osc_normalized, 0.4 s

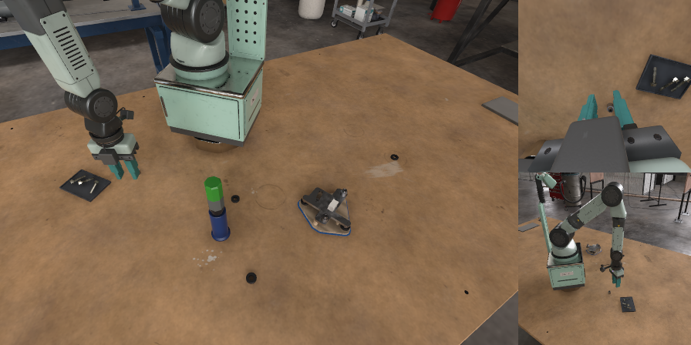R 291 -142 60, 1 0 -100, 29 -96 1, 32. Camera 656 319 605, -65 -16 -75, -27 96 3

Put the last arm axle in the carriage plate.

[-0.261, -0.117, -0.080, 0.005, -0.003, -0.009, 0.33]
